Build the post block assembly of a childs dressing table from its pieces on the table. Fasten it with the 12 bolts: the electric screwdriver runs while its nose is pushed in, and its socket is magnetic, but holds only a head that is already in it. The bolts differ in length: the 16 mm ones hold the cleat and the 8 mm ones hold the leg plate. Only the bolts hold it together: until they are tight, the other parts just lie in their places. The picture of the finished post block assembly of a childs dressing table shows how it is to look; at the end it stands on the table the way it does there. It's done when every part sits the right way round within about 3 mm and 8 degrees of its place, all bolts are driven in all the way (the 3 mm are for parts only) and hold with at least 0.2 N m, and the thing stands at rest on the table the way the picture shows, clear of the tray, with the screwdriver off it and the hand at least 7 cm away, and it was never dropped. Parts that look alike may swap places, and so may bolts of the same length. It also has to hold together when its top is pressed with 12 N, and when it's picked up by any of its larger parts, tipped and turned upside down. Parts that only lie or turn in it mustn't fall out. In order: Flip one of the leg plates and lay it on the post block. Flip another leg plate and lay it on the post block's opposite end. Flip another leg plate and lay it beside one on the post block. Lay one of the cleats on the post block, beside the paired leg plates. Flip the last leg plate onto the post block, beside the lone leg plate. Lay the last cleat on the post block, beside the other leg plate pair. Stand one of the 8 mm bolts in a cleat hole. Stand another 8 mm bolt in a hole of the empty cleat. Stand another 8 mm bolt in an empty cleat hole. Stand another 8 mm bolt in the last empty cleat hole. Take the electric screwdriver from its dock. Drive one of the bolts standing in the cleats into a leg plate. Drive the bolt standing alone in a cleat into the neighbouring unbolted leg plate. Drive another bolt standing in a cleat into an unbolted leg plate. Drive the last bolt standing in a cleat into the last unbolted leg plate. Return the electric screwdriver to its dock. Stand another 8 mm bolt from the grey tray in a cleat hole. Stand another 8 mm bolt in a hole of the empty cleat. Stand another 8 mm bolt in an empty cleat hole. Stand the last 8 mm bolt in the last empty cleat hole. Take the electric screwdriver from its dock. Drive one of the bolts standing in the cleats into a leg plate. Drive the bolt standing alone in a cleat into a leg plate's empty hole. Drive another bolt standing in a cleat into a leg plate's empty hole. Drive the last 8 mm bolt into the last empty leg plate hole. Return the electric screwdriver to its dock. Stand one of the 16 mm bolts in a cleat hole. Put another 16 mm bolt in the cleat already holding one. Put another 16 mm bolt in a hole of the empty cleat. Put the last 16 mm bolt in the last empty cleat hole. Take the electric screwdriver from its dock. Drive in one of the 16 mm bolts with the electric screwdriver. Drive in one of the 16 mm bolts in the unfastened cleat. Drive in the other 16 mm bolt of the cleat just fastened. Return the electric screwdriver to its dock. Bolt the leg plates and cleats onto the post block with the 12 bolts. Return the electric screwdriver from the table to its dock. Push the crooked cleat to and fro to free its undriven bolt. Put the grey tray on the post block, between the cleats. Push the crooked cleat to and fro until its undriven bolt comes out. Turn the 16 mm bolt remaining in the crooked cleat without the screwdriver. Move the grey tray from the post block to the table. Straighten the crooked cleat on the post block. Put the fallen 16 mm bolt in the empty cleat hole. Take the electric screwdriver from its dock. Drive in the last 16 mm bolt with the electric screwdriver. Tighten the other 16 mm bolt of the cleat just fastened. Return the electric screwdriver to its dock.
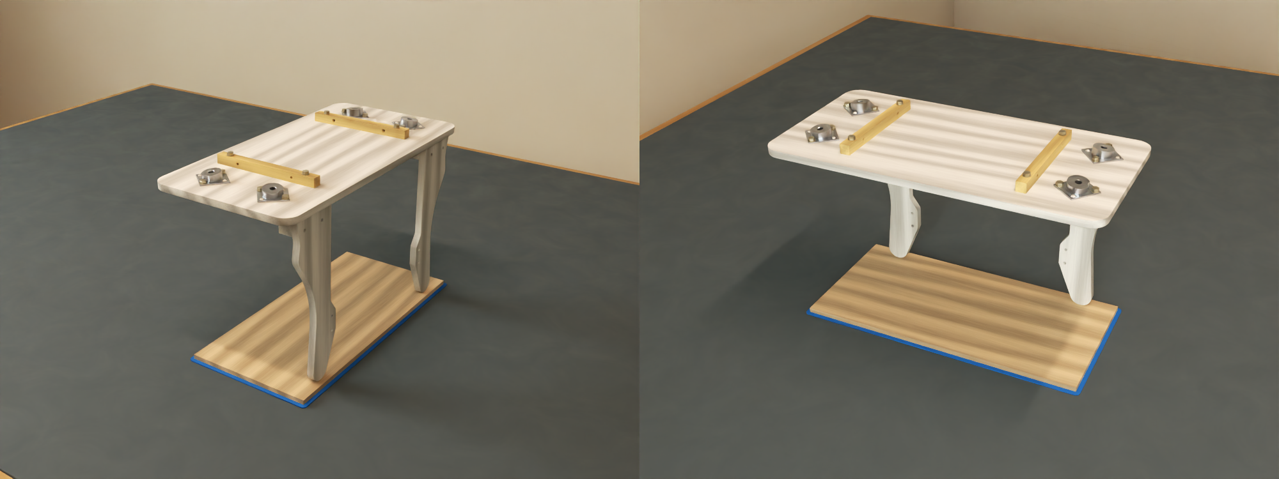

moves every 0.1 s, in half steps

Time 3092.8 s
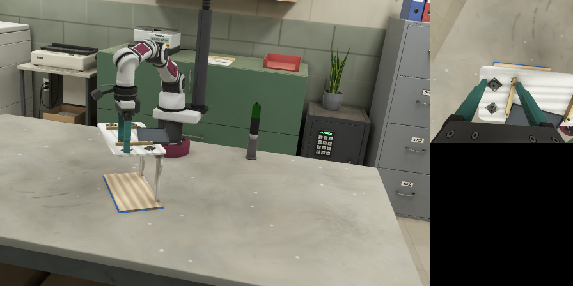C519 R443618575500600501461499592065

hold
hold
hold
hold
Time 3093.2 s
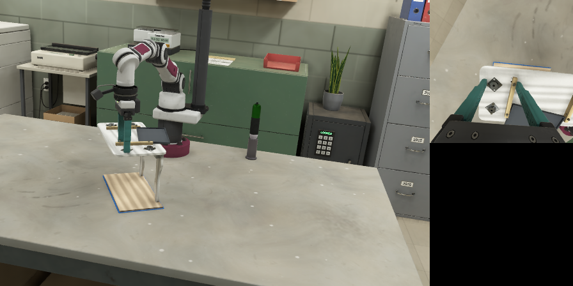C519 R443618575500600501461499592065

hold
hold
hold
hold
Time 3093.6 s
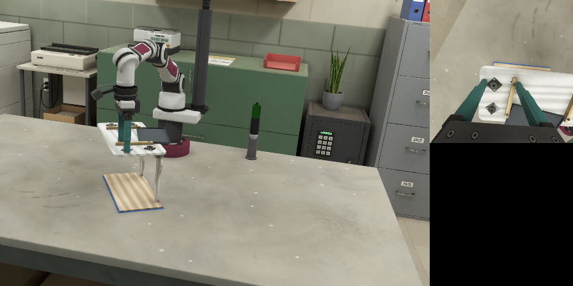C519 R443618575500600501461499592065

hold
hold
hold
hold
